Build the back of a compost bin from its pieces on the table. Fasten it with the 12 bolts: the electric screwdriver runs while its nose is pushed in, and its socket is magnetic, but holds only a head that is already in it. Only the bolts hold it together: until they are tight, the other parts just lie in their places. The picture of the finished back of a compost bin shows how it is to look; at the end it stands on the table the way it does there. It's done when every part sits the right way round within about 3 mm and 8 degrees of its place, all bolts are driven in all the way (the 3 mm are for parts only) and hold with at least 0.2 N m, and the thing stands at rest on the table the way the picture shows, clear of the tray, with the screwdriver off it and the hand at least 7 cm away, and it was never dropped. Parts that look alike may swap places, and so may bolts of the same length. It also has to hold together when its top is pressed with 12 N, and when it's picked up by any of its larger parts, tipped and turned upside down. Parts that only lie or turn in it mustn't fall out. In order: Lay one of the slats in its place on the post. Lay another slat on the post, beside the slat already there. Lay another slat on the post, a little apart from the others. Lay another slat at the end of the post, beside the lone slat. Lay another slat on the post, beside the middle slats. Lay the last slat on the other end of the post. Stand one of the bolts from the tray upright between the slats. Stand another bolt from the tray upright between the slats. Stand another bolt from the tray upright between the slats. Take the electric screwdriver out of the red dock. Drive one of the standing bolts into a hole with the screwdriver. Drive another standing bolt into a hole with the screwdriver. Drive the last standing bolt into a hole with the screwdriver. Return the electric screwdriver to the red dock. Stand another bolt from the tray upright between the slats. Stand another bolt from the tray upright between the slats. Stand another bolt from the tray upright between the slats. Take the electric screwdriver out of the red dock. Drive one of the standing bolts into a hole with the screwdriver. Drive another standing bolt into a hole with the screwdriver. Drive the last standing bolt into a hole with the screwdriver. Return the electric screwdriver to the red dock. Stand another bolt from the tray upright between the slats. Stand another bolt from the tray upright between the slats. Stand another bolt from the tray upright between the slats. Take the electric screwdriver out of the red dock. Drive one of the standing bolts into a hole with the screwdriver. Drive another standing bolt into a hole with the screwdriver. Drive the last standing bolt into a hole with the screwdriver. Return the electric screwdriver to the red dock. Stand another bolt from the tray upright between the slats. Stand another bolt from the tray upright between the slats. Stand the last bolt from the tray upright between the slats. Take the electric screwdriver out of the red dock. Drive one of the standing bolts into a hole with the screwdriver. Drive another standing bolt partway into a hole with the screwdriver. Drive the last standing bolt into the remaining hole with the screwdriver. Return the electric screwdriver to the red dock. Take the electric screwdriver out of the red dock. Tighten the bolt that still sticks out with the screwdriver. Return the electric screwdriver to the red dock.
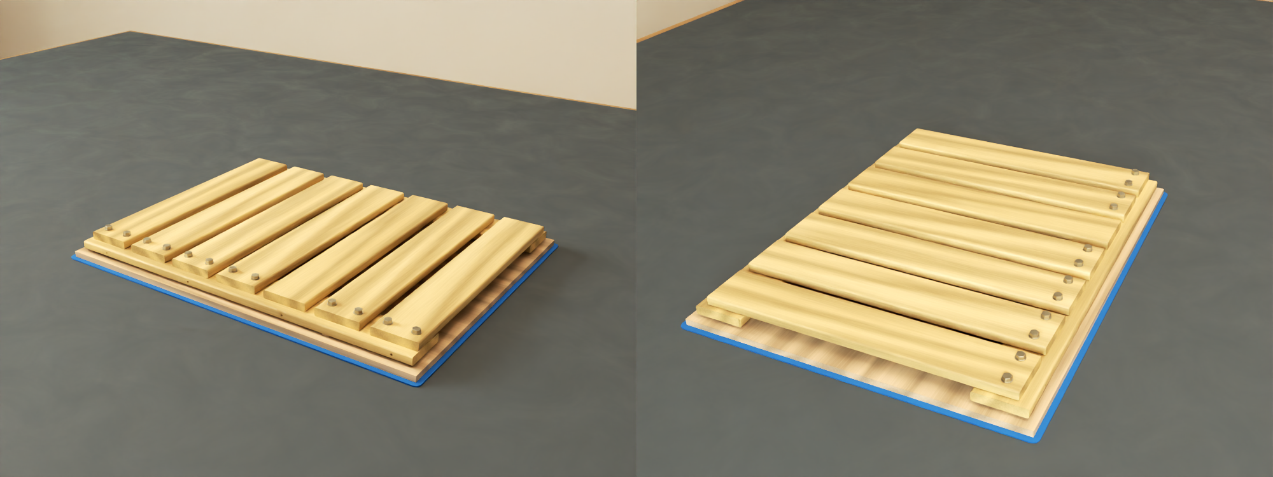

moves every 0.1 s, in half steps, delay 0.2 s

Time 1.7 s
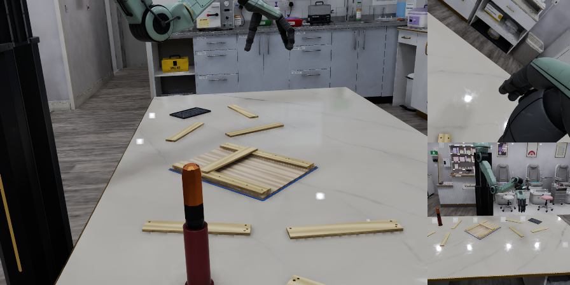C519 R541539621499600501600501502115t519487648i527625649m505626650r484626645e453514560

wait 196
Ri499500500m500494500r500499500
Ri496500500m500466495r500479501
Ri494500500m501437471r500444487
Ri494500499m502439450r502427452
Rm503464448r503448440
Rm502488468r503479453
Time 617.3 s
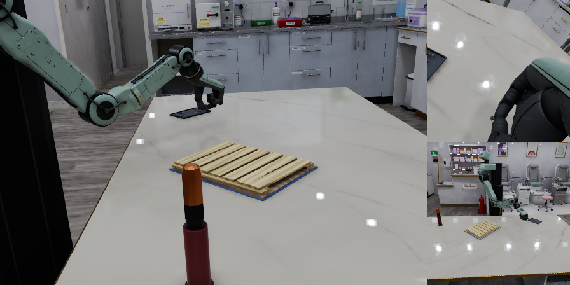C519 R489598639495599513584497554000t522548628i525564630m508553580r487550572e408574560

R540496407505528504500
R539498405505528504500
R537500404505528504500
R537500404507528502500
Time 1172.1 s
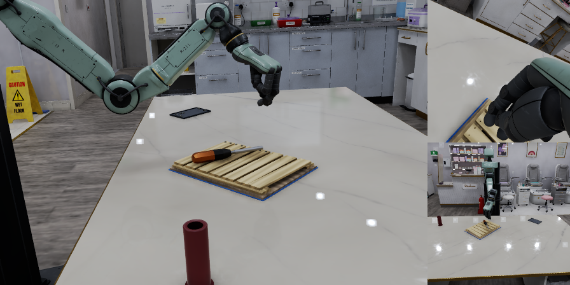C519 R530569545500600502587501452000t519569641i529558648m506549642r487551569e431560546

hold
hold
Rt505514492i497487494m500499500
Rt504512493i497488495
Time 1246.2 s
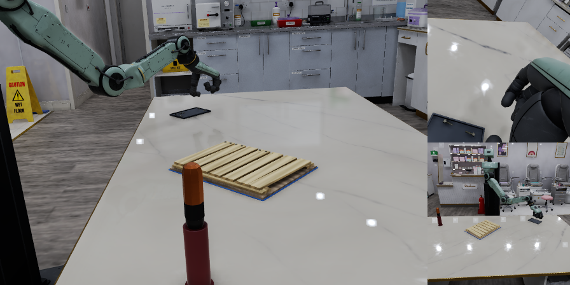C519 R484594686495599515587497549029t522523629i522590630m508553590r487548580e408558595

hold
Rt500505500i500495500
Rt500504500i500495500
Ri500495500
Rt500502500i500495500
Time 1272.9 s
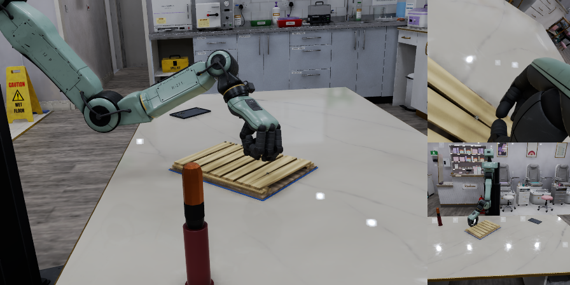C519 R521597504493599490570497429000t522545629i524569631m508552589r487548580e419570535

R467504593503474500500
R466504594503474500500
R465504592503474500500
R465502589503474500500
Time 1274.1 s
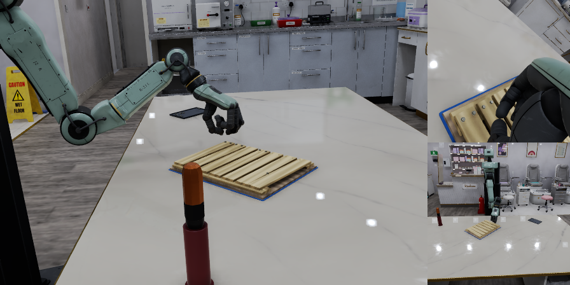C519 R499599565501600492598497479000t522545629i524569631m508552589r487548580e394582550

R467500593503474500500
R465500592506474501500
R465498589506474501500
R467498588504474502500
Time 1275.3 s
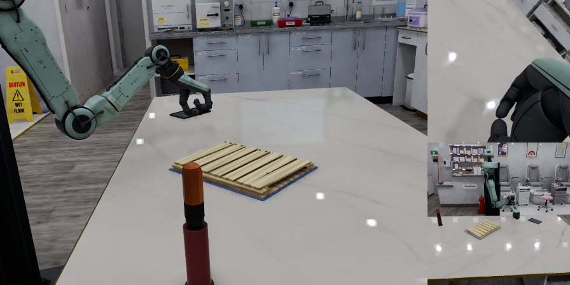C519 R476599627503600498592498538000t522545629i524569631m508552589r487548580e390581564

R465516587503474500500
R469516589504474502500
R471518590504474502500
R473520583504476502500
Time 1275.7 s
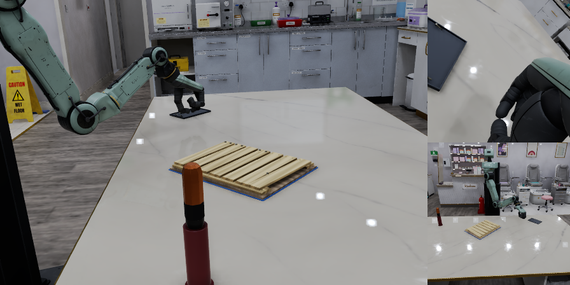C519 R468602647502600500583498555000t522545629i524569631m508552589r487548580e390579570

R476520574504480502500
R482516559504484499500
R490516533
R497514512503496500500
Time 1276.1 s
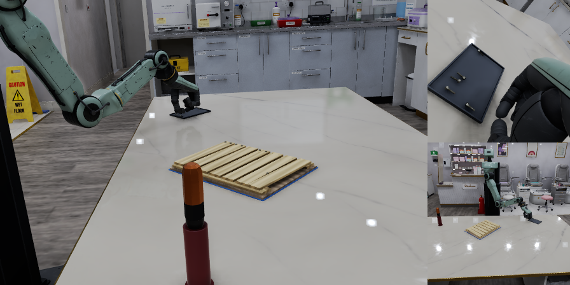C519 R462606665501600502573498569000t522545629i524569631m508552589r487548580e392576577

hold
hold
hold
hold
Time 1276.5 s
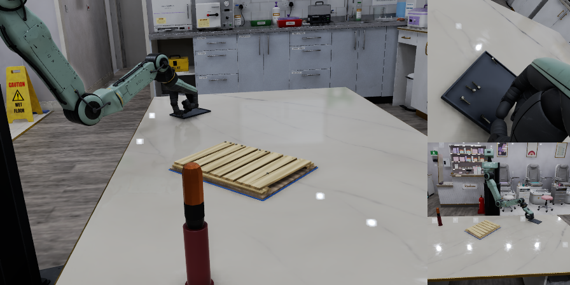C519 R461608668501600503570498571000t522545629i524569631m508552589r487548580e392576577

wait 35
R498500501
R492504509500502500500
R487506515500504500500
R485510517500504500500
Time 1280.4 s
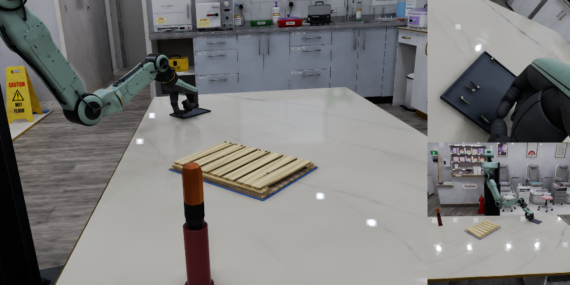C519 R461608668501600503571497571000t522545629i524569631m508552589r487548580e391576577

R485512514500504500500
R490508507500506500500
R498504504500508500500
R502502503500510500500
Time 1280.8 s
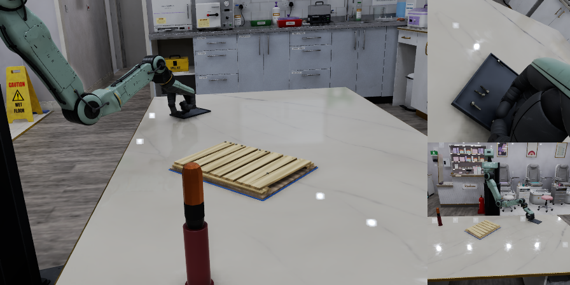C519 R458611671501600503573498568000t522545629i524569631m508552589r487548580e390576578

R502500503500512500500
R503502500499514498500
R503500500499514498500
R501500502500514500500
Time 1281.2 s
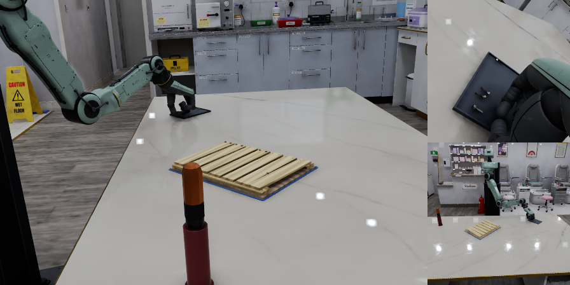C519 R459611672501600503578497562000t522545629i524569631m508552589r487548580e389576580

R502502503500514500500
R503500500500514500500
R503500500500514500500
R501500502500514500500
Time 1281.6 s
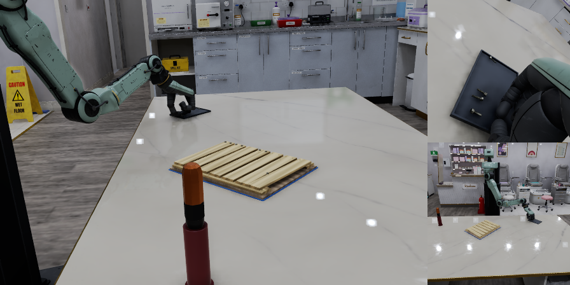C519 R459611673501600502585498553000t522545629i524569631m508552589r487548580e389575581

R501500502500514500500
R501500502500514500500
R503500500499514498500
R503502500499512498500
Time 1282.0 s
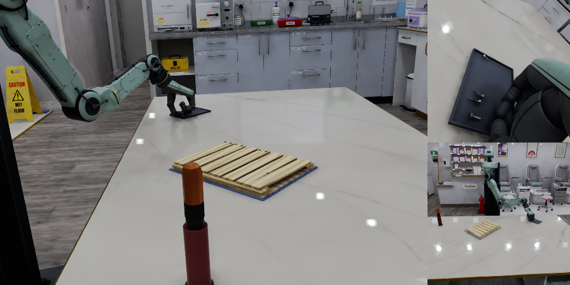C519 R460611673501600503590498543000t522545629i524569631m508552589r487548580e389574583

R503502500500512500500
R503500500500514500500
R501500502500514500500
R503500500500514500500
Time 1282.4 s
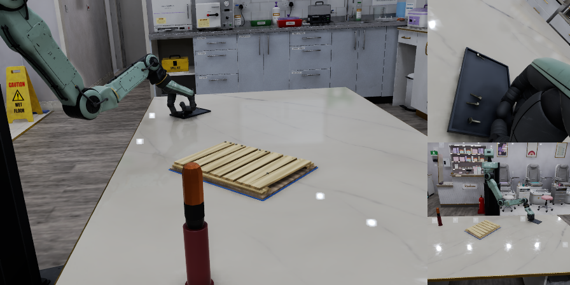C519 R460611673502600502594497533000t522545629i524569631m508552589r487548580e389573585

R503500498500514500500
R502500496500514500500
R501500494500514500500
R502500496499514498500
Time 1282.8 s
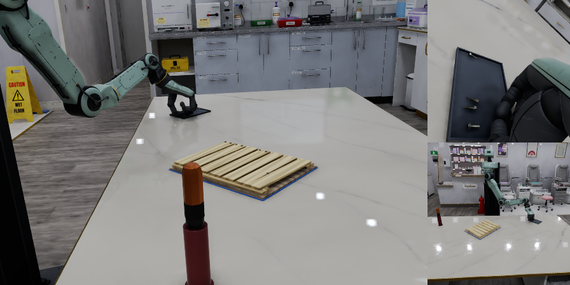C519 R461612673502600502597498523000t522545629i524569631m508552589r487548580e389572587

R503500498499512498500
R502500499500508500500
hold
hold
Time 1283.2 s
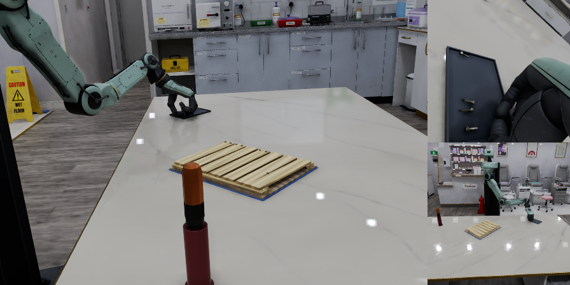C519 R462612672503600502599497513000t522545629i524569631m508552589r487548580e389571589

hold
R502500499
hold
hold
hold
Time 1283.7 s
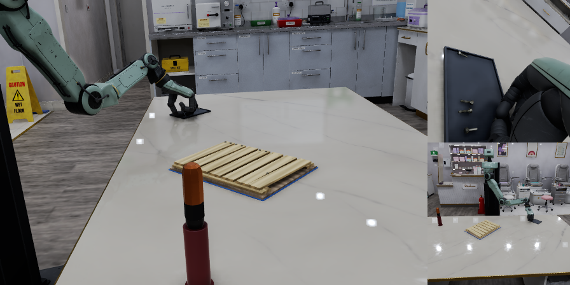C519 R462612672503600502599497513000t522545629i524569631m508552589r487548580e389571589

hold
hold
hold
hold
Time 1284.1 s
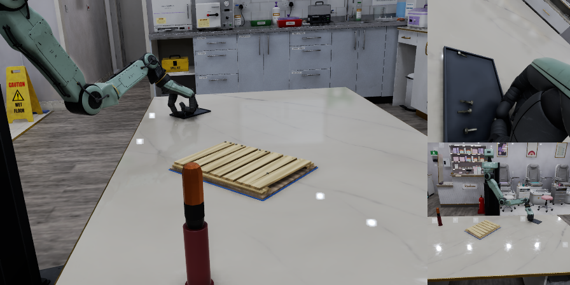C519 R462612672503600502599497513000t522545629i524569631m508552589r487548580e389571589

hold
R499502498e501508502
R499504498
R500504500
hold
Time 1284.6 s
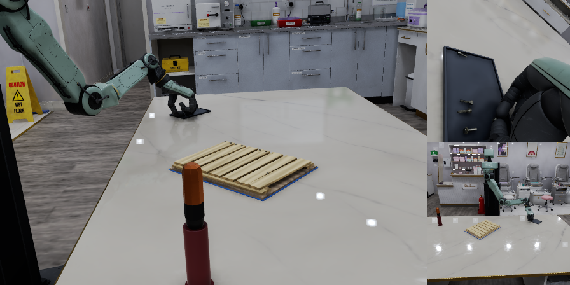C519 R462612672503600502599497513000t522545628i524569631m508552589r487548580e389572589

hold
Rt500499501
hold
Rt500498501
hold
Rt500501500i500498500
Rt500504500i501495500
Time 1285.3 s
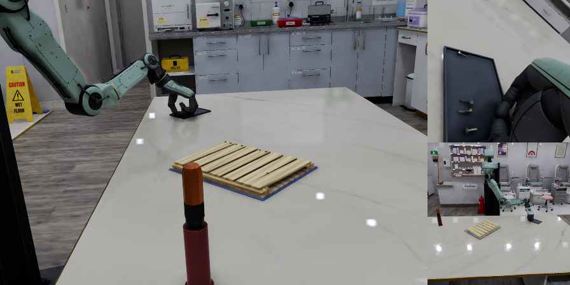C519 R462612672502600502599497513000t522545628i524568631m508552589r487548580e389572589

hold
Rt500504500i501496500
Rt500499500i500499500
Rt500501499i500498499m500500497r500500497
Rm500499496r500500496
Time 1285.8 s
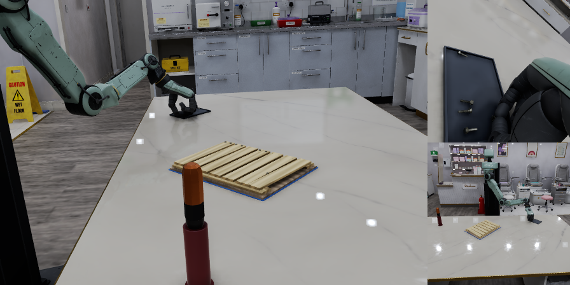C519 R462612672503600502599497513000t522549628i525564631m508552589r487548580e389572589

R500498500t500502499i500497499
R500494500m500500496r500500496
R498488501m500500496
R498486501t501502499r500501497
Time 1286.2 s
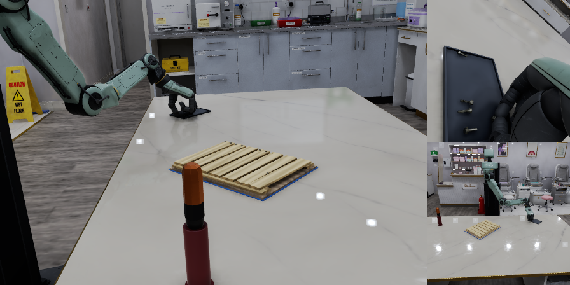C519 R462612672502600502599497513000t522548628i525564631m508551586r487548576e389572589

R500488500m500501497r500501498
R500492500r500501498
R500496500r500501499
hold
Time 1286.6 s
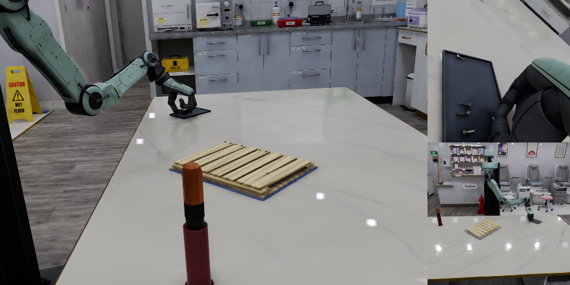C519 R462609672503600502599497513000t522548628i525563631m508552581r487549572e390572589

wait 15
R502494499
R500480497
R506472485501502502500
R515472463503506500500
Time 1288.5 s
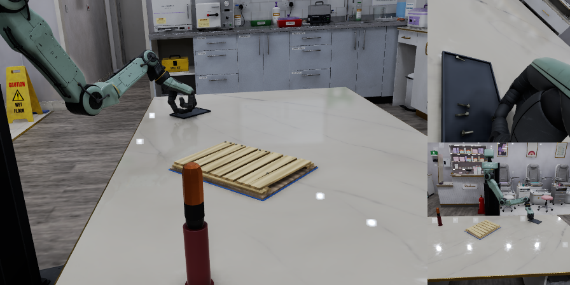C519 R462608672503600502599497513000t522548628i525563631m508553580r487550571e390572589

R526478438504510499500
R534482419506512501500
R538486408507514502500
R537488407508516501500
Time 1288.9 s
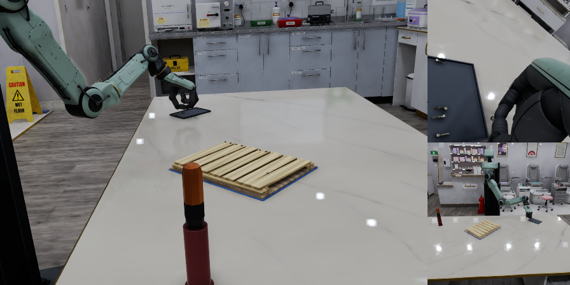C519 R466602662503600505600497507000t522548628i525563631m508553580r487550571e390575583

R537490404507516500500
R537490404506516498500
R539492405507516500500
R540494407507516500500
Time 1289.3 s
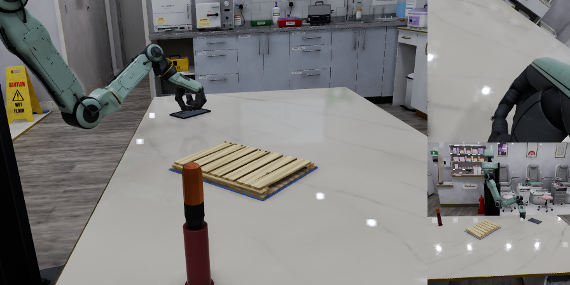C519 R474599641503599511600497495000t522548628i525563631m508553580r487550571e390580571

R538494408504514499500
R536496405504514499500
R533498402506516498500
R533500402508516497500
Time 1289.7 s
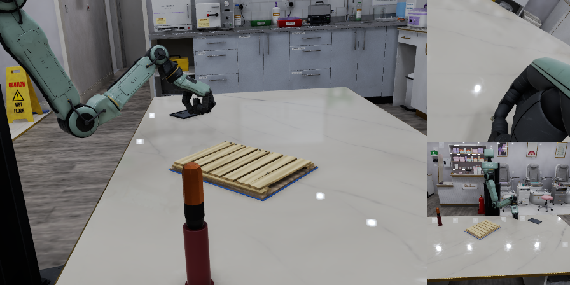C519 R483598620505599516599498484000t522548628i525563631m508553580r487550571e390583562

R535500403508516497500
R536500405506516498500
R536498405506516498500
R536500405506516498500
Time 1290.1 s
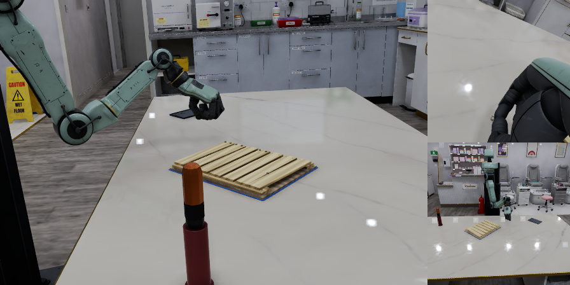C519 R491598599509597521596497472000t522548628i525563631m508553580r487550571e389585553

R536502405506516498500
R537502404506516495500
R536504405506516495500t500503499
R536504405506516495500
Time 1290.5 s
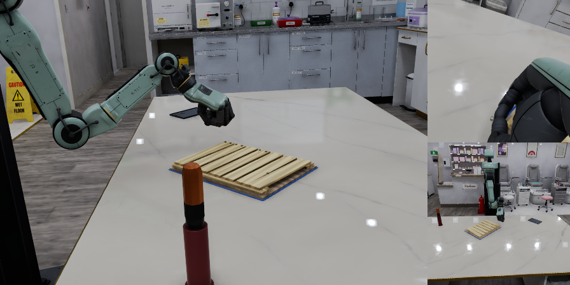C519 R499598577513596525592498460000t522548628i525563630m508553580r487550571e390585547

R534502406506516495500
R533498405505516496500
R533498405505516496500
R533502405506516495500
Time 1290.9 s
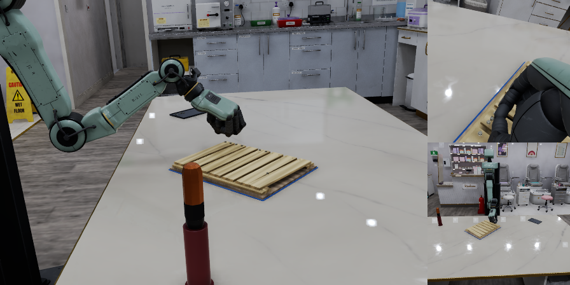C519 R507598556519594529586498450000t522548628i525563630m508553580r487550571e392585542

R534506406506516495500
R534504406505516494500
R535502408505516494500
R534506409504516495500
